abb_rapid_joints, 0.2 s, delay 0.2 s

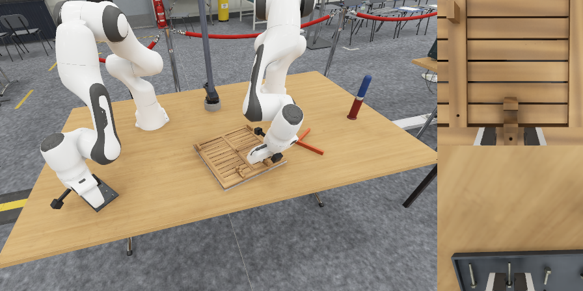R joints -9 32 -14 129 20 22 -166, 539 -591 786, 0 -1 -100, -79 -61 0, 7. L joints 30 33 -6 115 21 50 24, 543 112 814, -32 -9 -94, -26 97 0, 26. Camera 1155 -205 1467, -74 14 -65, 23 97 -5
T_ROB_R: MoveAbsJ [-9.2,31.6,-14.0,128.6,19.8,21.8,-166.5], vmax, fine, tool0;
T_ROB_R: g_MoveTo 7.5;
T_ROB_L: MoveAbsJ [30.2,32.6,-6.1,115.1,20.8,49.9,23.7], vmax, fine, tool0;
T_ROB_L: g_MoveTo 25.7;

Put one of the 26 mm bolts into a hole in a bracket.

T_ROB_R: MoveAbsJ [-9.8,32.8,-13.1,128.2,20.3,20.8,-166.8], vmax, fine, tool0;
T_ROB_R: g_MoveTo 8.7;
T_ROB_L: MoveAbsJ [30.3,29.5,-6.5,115.4,19.7,52.6,24.7], vmax, fine, tool0;
